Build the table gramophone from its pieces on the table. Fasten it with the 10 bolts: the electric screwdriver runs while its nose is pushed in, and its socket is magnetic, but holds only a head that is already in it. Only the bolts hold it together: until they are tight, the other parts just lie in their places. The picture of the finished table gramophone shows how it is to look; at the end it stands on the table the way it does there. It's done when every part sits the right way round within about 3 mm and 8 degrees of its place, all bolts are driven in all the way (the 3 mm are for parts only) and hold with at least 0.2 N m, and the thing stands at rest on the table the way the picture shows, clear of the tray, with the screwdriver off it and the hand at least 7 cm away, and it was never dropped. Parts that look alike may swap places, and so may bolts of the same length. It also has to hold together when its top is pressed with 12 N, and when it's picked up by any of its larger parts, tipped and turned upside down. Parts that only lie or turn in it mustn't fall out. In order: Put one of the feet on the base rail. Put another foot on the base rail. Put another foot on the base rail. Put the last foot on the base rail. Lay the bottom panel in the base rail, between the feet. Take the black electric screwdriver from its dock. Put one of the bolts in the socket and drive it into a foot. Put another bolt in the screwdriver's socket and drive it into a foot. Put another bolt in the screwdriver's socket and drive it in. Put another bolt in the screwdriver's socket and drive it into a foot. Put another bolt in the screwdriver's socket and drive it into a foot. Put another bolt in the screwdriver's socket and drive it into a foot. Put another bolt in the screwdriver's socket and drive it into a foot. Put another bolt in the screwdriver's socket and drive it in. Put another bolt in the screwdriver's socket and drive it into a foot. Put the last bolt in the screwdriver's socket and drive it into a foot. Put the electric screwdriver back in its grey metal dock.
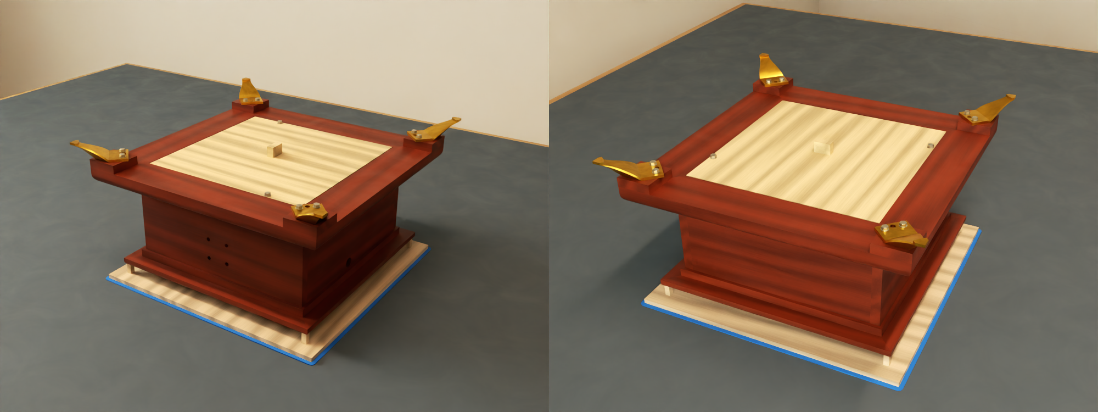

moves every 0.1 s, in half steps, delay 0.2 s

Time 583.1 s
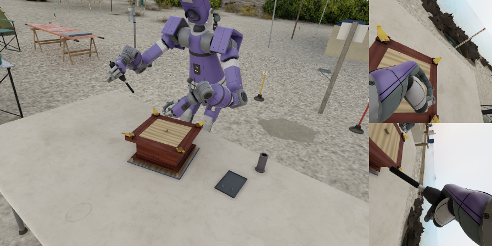C530 R420611537436559451543475413000t512551618i520532617m507541572r490539569e437621646 L486634519422537551532453583000t518460606i519447608m506456568r490459560e586633560

R534498448496490486500 L442490525484508512500
R526500459497492489500 L452486516491504508500
R520500470498494492500 L462484510
R516500477499496495500 L473482507
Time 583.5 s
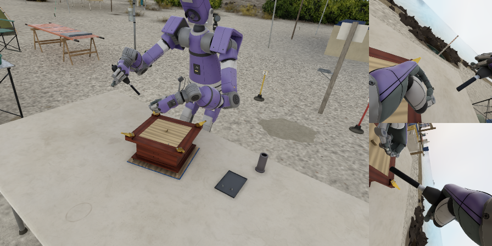C530 R428611524446564445547468418000t512551618i520532617m507541572r490539569e441619635 L471633527422536551546477586000t518460606i519447608m506456568r490459560e577637564

R511500485499496495500 L484486504
R506500494499498497500
R501498498
hold
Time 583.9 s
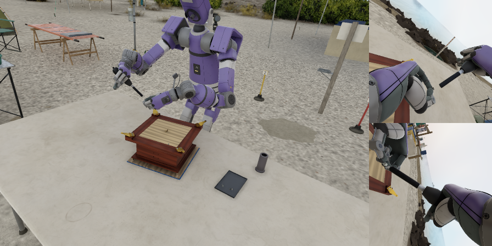C530 R431611518452566442548465420000t512551618i520532617m507541572r490539569e442618631 L464630528422536551547479586000t518460606i519447608m506456568r490459560e572637564

hold
hold
L500500500
hold
hold
hold
L500500500
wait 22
L500498500504504500500
L497496501509510500500
